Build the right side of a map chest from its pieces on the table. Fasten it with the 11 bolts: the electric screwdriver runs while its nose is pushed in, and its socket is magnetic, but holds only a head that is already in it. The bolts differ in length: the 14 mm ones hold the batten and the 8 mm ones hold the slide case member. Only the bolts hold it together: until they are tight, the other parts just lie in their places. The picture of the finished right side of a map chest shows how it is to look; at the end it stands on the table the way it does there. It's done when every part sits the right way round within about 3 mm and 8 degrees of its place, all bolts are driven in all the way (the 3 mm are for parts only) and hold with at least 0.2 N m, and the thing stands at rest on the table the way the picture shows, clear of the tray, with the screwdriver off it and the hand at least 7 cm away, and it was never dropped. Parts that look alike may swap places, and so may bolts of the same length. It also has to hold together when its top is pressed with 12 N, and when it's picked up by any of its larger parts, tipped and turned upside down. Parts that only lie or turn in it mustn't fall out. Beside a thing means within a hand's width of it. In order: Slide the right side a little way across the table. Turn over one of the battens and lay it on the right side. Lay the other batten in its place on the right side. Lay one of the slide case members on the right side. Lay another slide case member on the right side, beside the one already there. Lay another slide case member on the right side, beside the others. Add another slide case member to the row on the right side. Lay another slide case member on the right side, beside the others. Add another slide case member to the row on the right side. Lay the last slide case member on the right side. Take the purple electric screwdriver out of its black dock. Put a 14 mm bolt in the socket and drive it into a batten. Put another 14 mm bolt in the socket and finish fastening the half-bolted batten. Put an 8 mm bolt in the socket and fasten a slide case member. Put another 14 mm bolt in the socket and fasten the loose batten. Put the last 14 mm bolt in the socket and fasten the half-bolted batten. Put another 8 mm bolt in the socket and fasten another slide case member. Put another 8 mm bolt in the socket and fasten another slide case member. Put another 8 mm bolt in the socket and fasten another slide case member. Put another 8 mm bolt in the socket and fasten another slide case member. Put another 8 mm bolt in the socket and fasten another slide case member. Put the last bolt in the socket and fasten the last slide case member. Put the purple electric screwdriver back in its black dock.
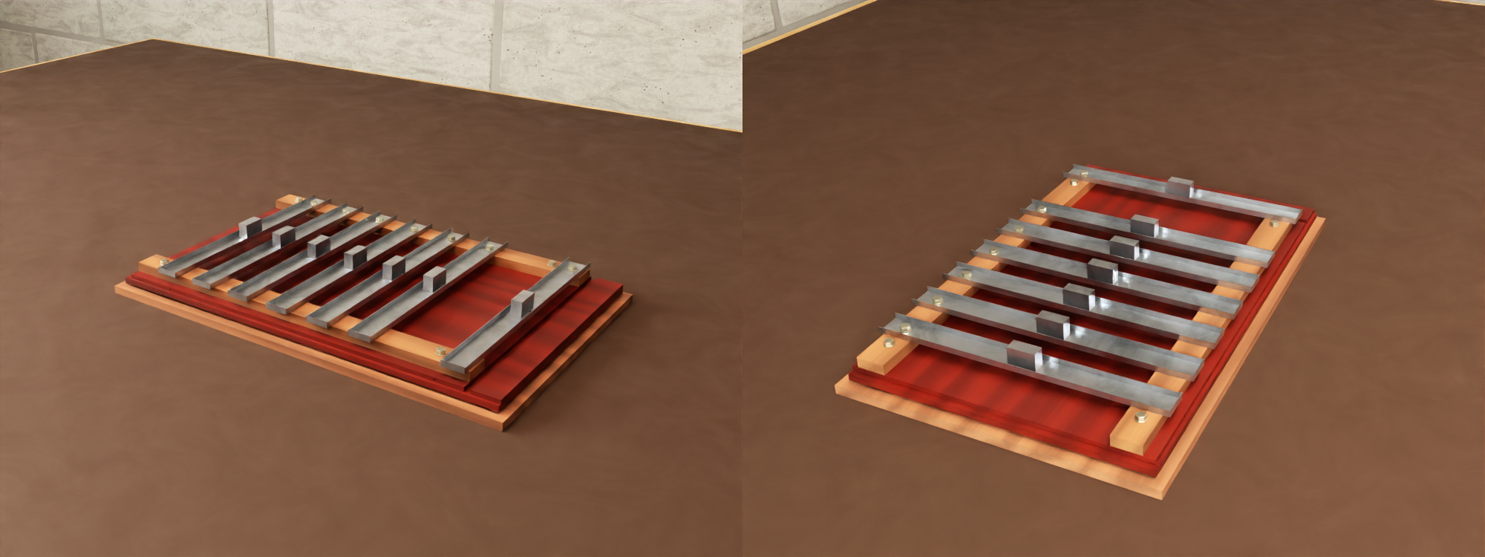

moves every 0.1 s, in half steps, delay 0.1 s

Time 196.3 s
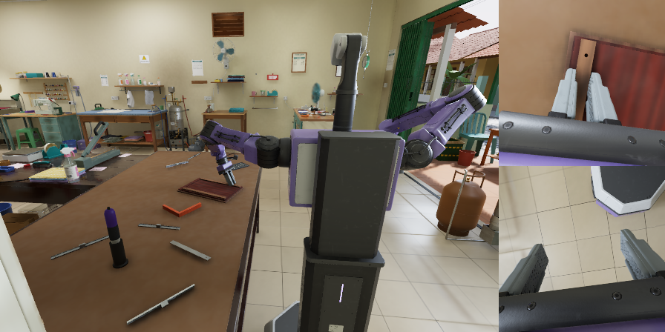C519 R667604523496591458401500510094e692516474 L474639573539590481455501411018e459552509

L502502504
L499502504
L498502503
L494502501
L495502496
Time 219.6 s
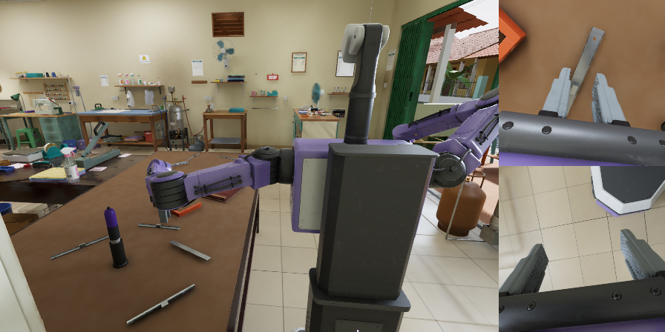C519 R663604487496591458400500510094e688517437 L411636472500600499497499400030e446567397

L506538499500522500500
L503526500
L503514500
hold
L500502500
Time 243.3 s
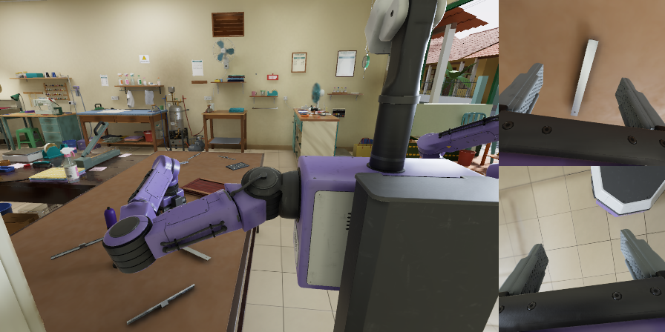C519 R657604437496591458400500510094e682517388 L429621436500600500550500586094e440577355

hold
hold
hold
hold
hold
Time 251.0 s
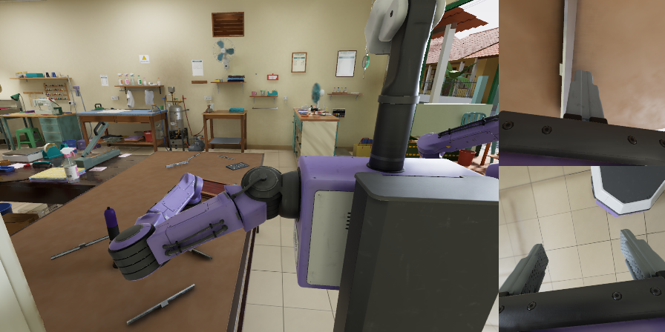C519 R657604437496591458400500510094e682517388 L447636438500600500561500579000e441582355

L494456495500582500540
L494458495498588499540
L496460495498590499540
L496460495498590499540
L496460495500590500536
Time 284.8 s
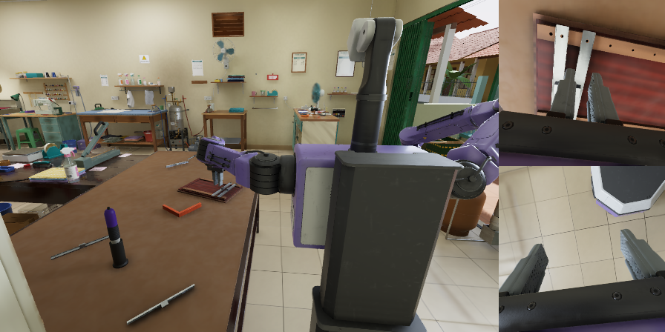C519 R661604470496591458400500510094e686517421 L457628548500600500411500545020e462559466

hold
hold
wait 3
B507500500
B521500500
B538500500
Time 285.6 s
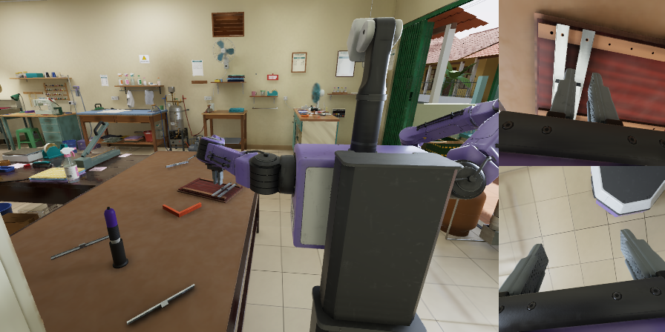C519 R661603471496591458400500510094e686517422 L457627548500600500411500545020e463559467

B550500500
B556500500
B555500500
B546500500
B531500500
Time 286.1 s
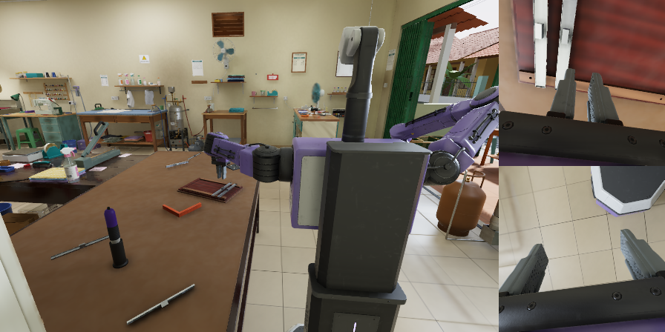C519 R664604495496590458400500510094e688517445 L460628572500600499411500545020e465559490

hold
hold
hold
hold
hold
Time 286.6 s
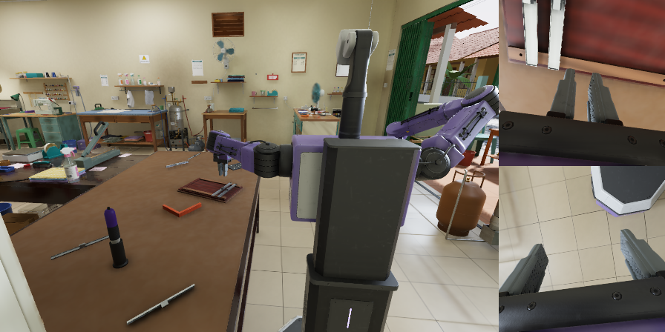C519 R664603502496591458400500510094e689517453 L460627579500600500411500545020e466559498

hold
hold
hold
hold
hold
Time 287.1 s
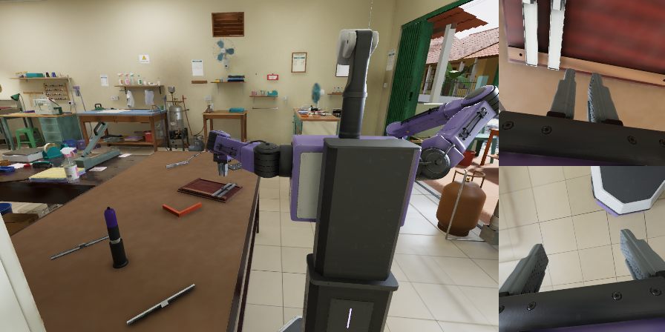C519 R664604502496591458400500510094e689517453 L460627579500600499411500545020e466559498

hold
hold
hold
hold
hold
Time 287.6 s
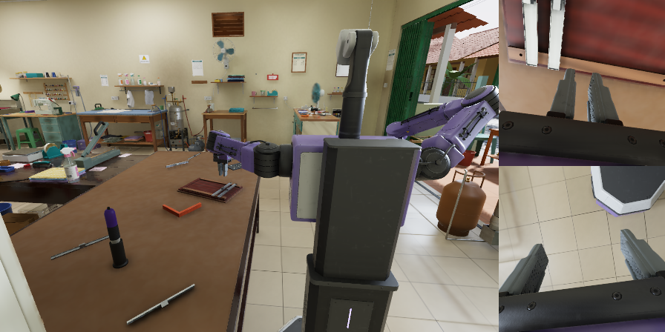C519 R664604502496591458400500510094e689517453 L460627580500600499411500545020e466559498

hold
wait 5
L498500499500500500540
L493498490500504500540
L484498478498508499540
L469496459496518499540
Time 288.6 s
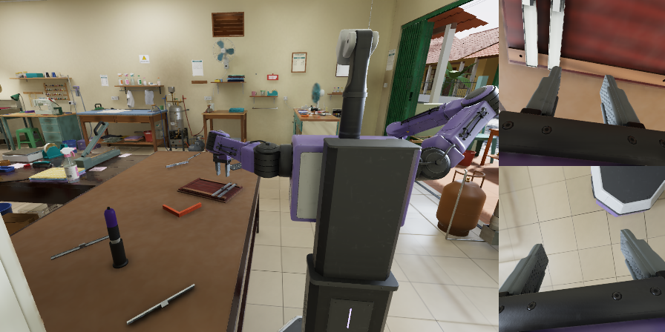C519 R664604502496591458400500510094e689517453 L460627579500600499411500546061e466559497

L453492437496524499533
L437488417493532500500
L428486403493536500500
L424484398491540498500
L423486396491540498500
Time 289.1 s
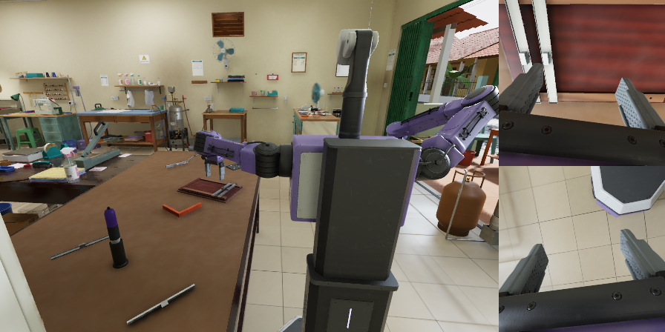C519 R664604502496591458400500510094e689517453 L449625564500600496422503563094e455557486

L423488396490540500500
L422490398492540501500
L420490397490540503500
L422490398490540503500
L422490398490540503500
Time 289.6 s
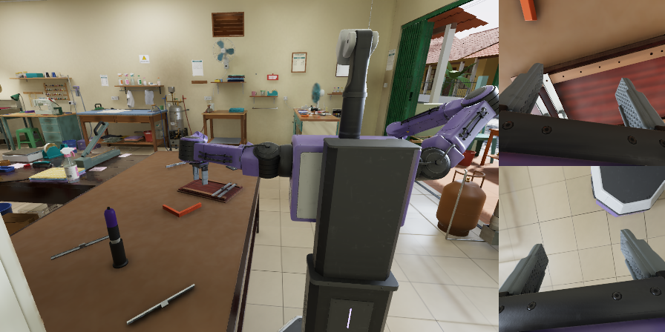C519 R664604502496591458400500510094e689517453 L432623542498600491444506583094e445558467

L423490396490540503500
L420490397492540504500
L418490396492540504500
L417490394491540506500
L418490393491540506500e499520422
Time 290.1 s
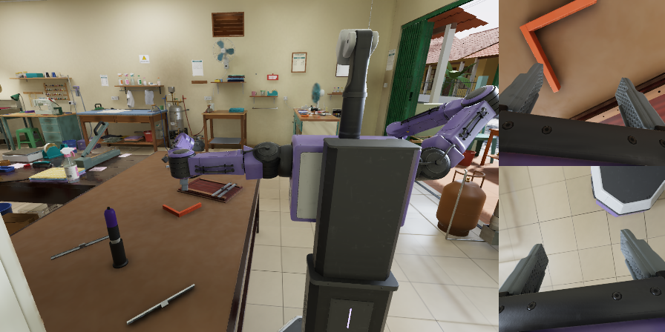C519 R664604502496591458400500510094e689517453 L416621521492599487470510595094e441566449

L418490396491540506500
L419490398492540507500
L419492401492540507500
L419494401494540508500
L422496401494538508500
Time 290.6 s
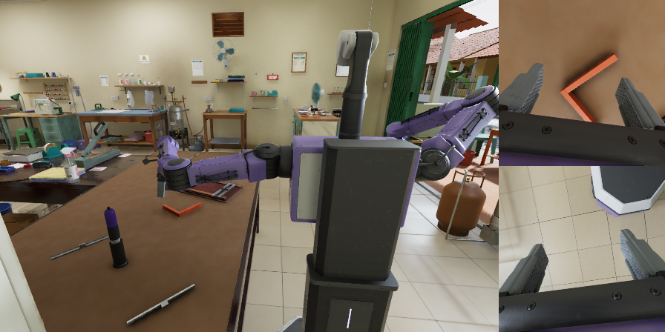C519 R664604502496591458400500510094e689517452 L399619499485598486499514599094e442570433

L422496401494538508500
L422494401495538506500
L420494400495540506500
L419494401497540508500
L420494404497538508500
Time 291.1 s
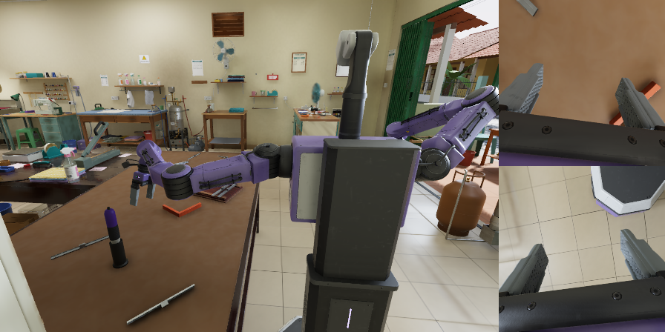C519 R664604502496591458400500510094e689517452 L382618478476596488526518595094e445571420

L420494404498538509500
L421494402498538509500
L422494404498540509500
L422492404498538509500
L426494409498538509500
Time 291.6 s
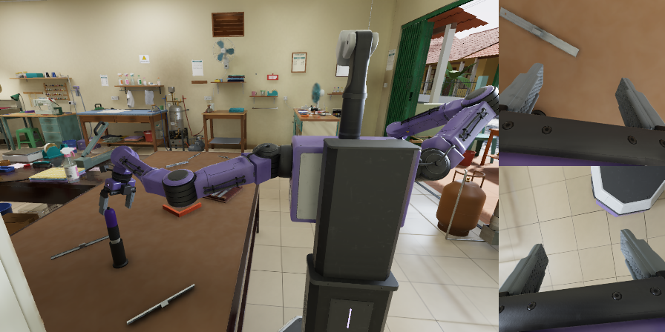C519 R664604502496591458400500510094e689517452 L365617458469595495551521583094e449572411

L429496411500536510500
L441500425501530508500
L453500442501522506500
L471500465500514503500
L482500484
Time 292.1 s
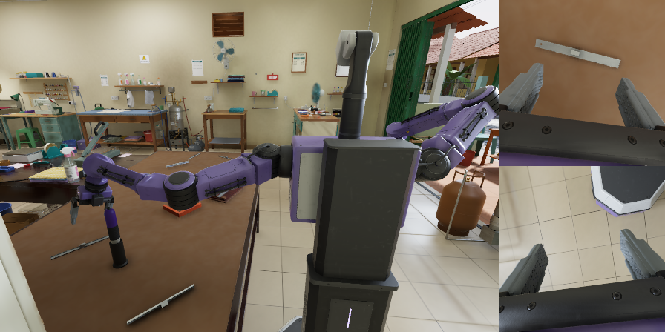C519 R664604502496591458400500510094e689517452 L352616441464593503568524570094e450573409

hold
hold
hold
hold
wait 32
L500500500502498501460
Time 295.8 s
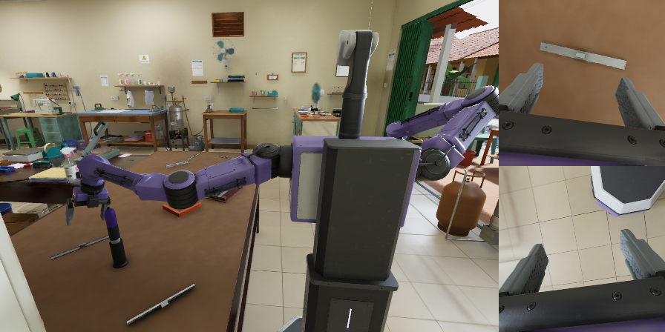C519 R664604502496591458400500510094e689517452 L351616440464593504569524568094e450573410

L500502503502490501460
L499506504506476502461
L500512510509456502500
L499518514513436502500
L500524520516420505500
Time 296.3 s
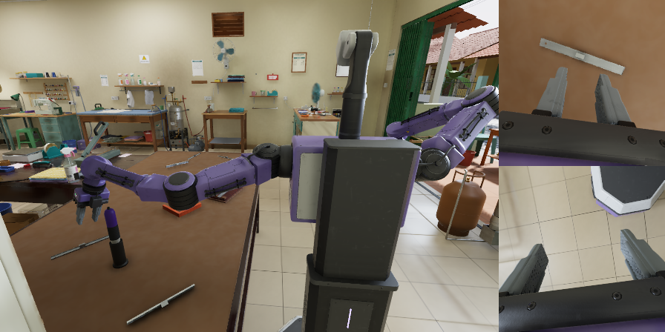C519 R664604502496591458400500510094e689517452 L351618441462593501557522579038e450574410

L499528522520410507500
L499532522519404512500
L500534520518400513500
L500538520515398516500
L500540520513400520500
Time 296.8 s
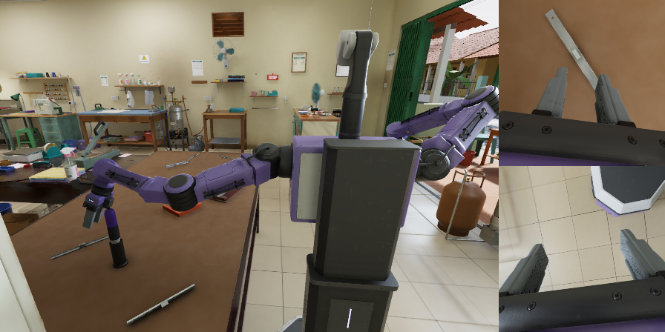C519 R664604502496591458400500510094e689517452 L351624445460591486493512599038e448578416

L501544518510406520500
L501546516507418518500
L500550510505436514500
L500548507503458510500
L500544503501478506500
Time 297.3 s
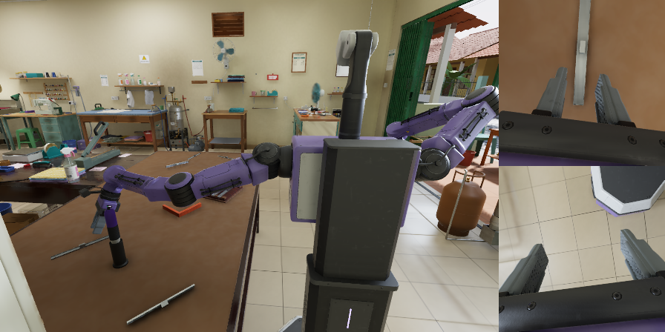C519 R664604502496591458400500510094e689517452 L351634449463587467436502577038e445580427

L502534501
L501522498
L500512500
hold
hold
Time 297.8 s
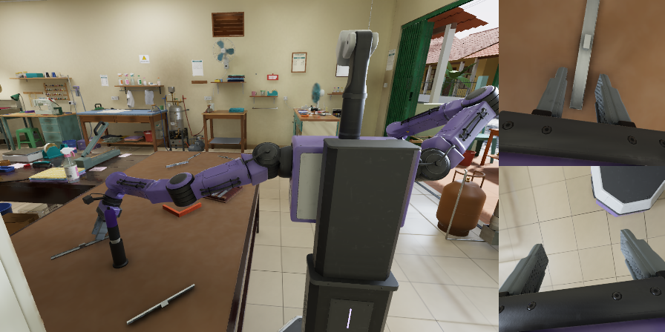C519 R664604502496591458400500510094e689517452 L351640449464586465431501573038e445582431

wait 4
L503500500
L503504500
L503508500
L501512498
L501512498
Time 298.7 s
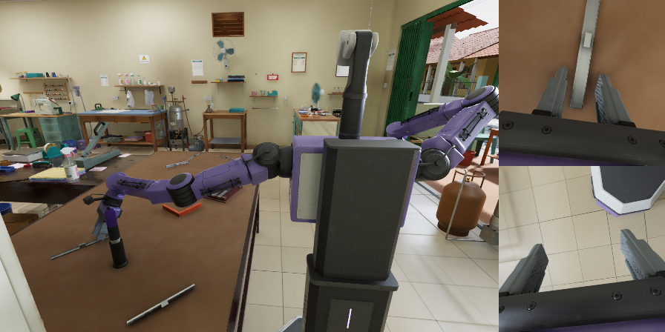C519 R664604502496591458400500510094e689517452 L352641449464586465432501573038e445583431

L500512500
L500510500
L500510500
L500508500
L500500500
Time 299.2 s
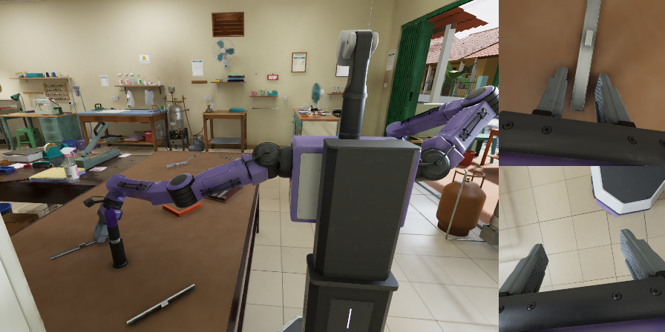C519 R664604502496591458400500510094e689517452 L352643449464586465432501573038e445583431

hold
hold
hold
hold
hold
L500500500500500500462
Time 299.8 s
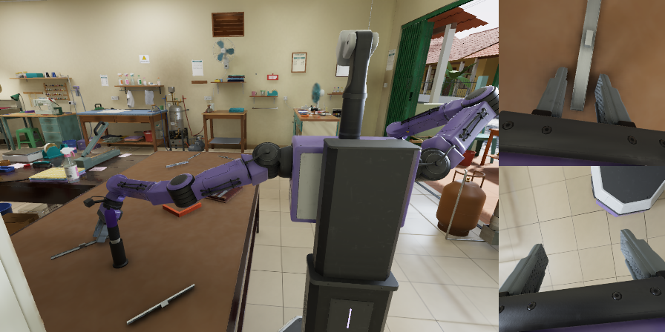C519 R664604502496591458400500510094e689517452 L352643449464586465432501573038e445583431

hold
L500498500
hold
hold
hold
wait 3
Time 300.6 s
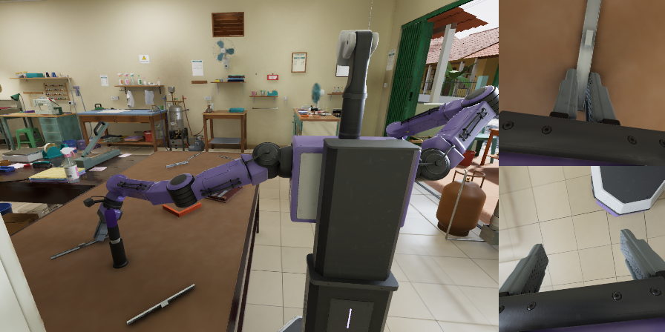C519 R664604502496591458400500510094e689517452 L351643449464586465432501573016e445583431

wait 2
L502500501
L504500501
L508500499
L515498496
L524498495
L531498496
L539500495
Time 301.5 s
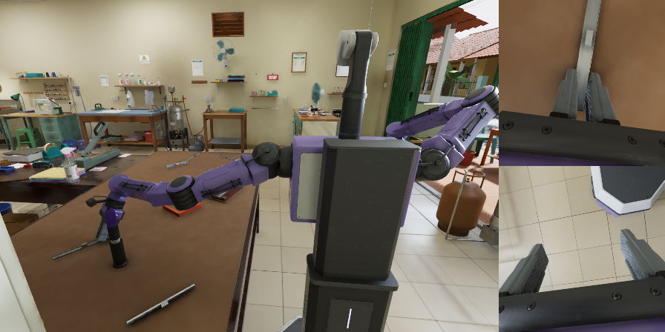C519 R664604502496591458400500510094e689517452 L354643449464586465432500573016e446584428

L544500495
L548502496
L549500495
L549500495
L549500495
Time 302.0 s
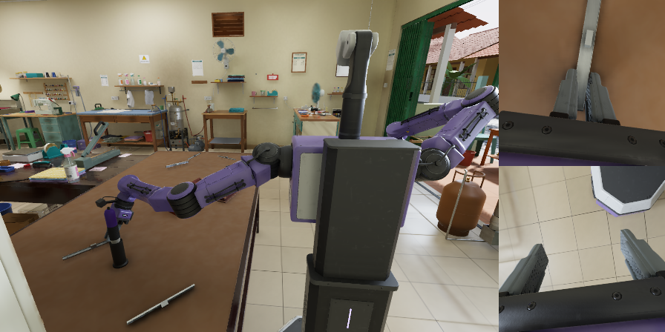C519 R664604502496591458400500510094e689517452 L364643448463586465432500573016e449585418

L546500495
L541502496
L535502497
L527502498
L520500497
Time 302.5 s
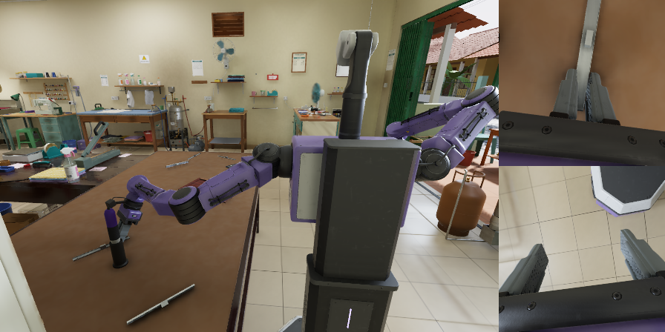C519 R664604502496591458400500510094e689517452 L373643447463586465432500573016e453586410

hold
L507500498
hold
hold
hold
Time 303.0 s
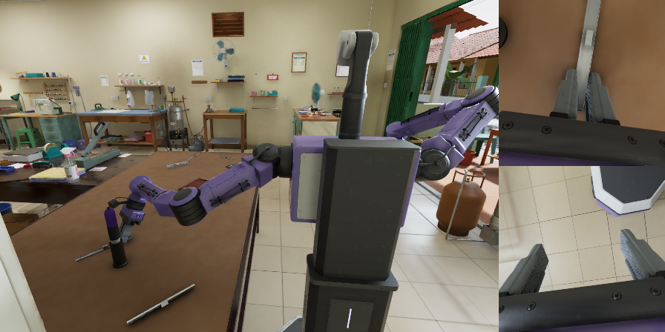C519 R664604502496591458400500510094e689517452 L375643447464586465432501573016e454585408

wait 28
L500500500500500500524
hold
L500500500
hold
L500496500
L500490500
L500478500
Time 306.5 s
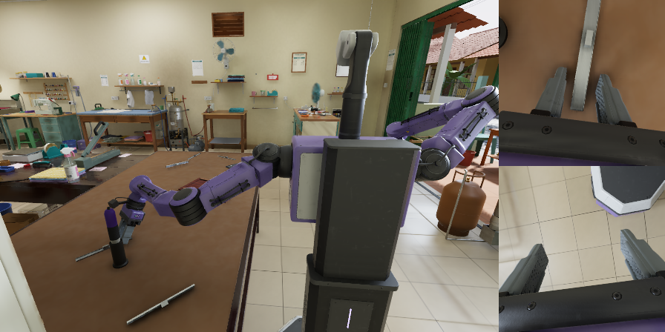C519 R664604502496591458400500510094e689517452 L375643447464586465432501573040e454585408

L502464501
L502454501
L502452501
L500456500
L498468499
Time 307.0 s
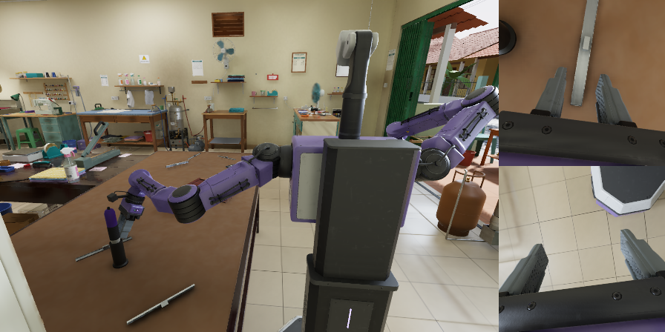C519 R664604502496591458400500510094e689517452 L375635447464586465432500573040e453581407

L498482499
hold
L500498500
hold
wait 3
B503500500
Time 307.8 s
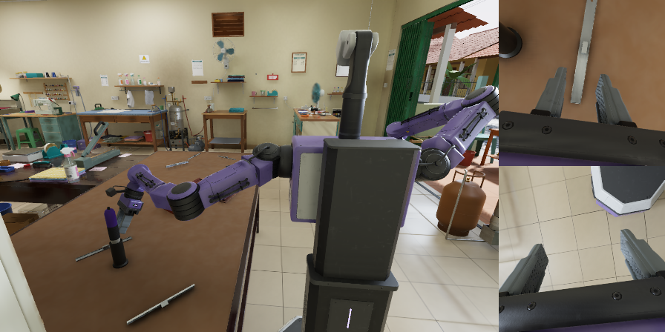C519 R664604502496591458400500510094e689517452 L375632447464586465432501573040e453580407

B514500500
B528500500
B536500500
B533500500
B520500500
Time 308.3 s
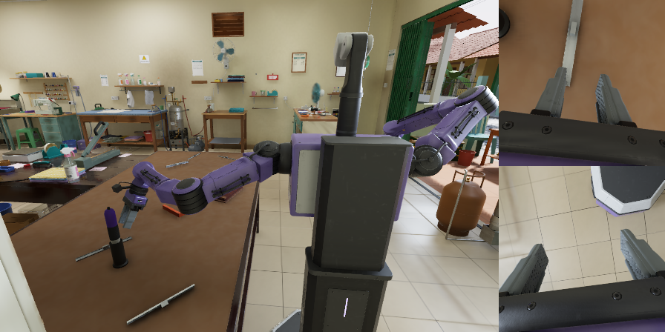C519 R665604513496591458400500510094e690517461 L376632458464586465432501573040e454580416

hold
hold
hold
hold
hold
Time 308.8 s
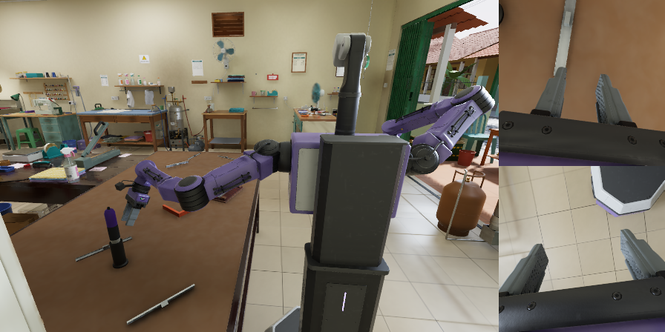C519 R666603516496591458400500510094e690517466 L376632460464586465432501573040e455580420

hold
hold
hold
hold
hold
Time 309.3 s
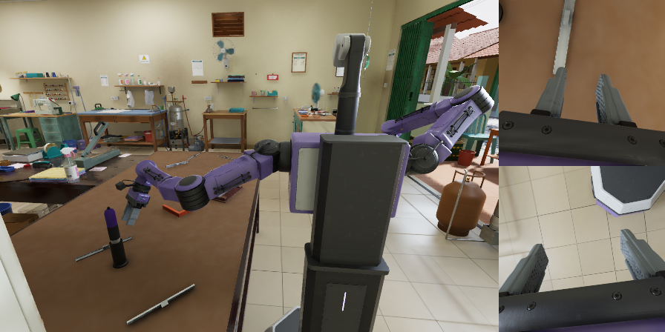C519 R666604516496591458400500510094e690517466 L376632460464586465432501573040e455580421

hold
hold
hold
hold
hold
hold
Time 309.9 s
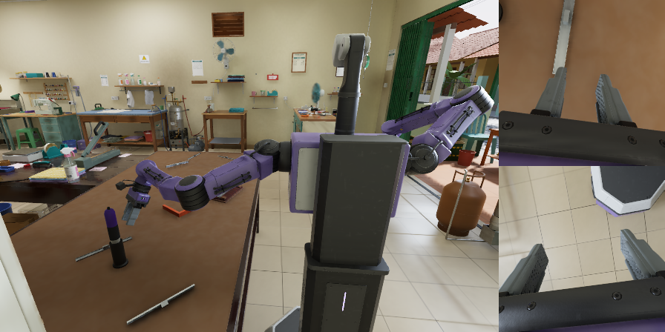C519 R666604516496591458400500510094e690517466 L376632461464586465432501573040e455580421

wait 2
L498496499501504498540
L495492494502514497540
L490482487506530492534
L483474480508548486500
L476464472510566480500
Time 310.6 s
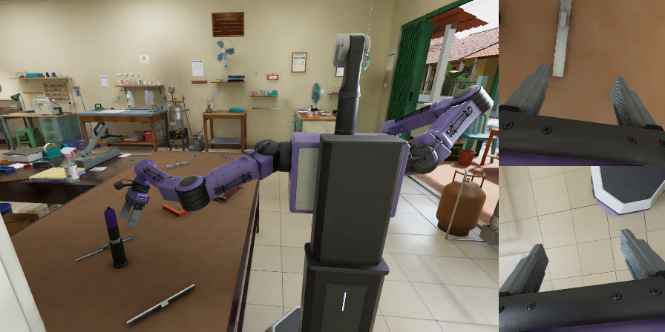C519 R666604516496591458400500510094e690517466 L376631460463588469437501577087e455580419

L473458467511578476500
L472456464509584474500
L475460461506586472500
L476466459502588471500
L477470458500590470500
